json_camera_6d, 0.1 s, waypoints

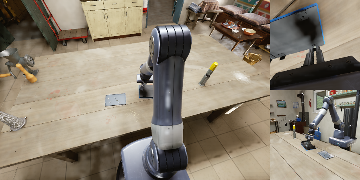R 67 -45 861, 0 31 95, -100 0 0, 10. Base. Camera 689, 0 -62 -78
{"arm": {"position": [0.067, -0.045, 0.861], "rotation": [0.001, 0.950, -0.312, -1.000, 0.001, -0.001], "gripper": 0.010}, "base": [0.000, 0.000, 0.000]}

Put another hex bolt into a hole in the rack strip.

{"arm": {"position": [0.061, -0.046, 0.856], "rotation": [0.001, 0.948, -0.320, -1.000, 0.000, -0.003], "gripper": 0.010}, "base": [0.000, 0.000, 0.000]}
